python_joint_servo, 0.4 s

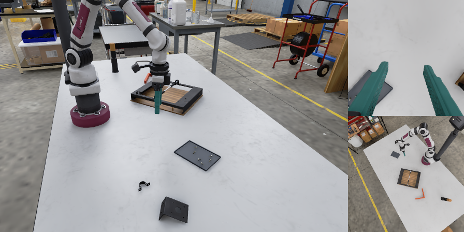R joints 44 22 111 -14 58 -38, 258 -240 145, -3 6 -100, 38 92 4, 56. Camera 53 -998 575, 29 81 -52, 94 -33 1
arm.servo_j([0.766, 0.386, 1.938, -0.245, 1.018, -0.666])
arm.gripper.move(0.056)

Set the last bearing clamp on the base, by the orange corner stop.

arm.servo_j([0.957, 0.363, 2.002, -0.108, 0.756, -0.578])
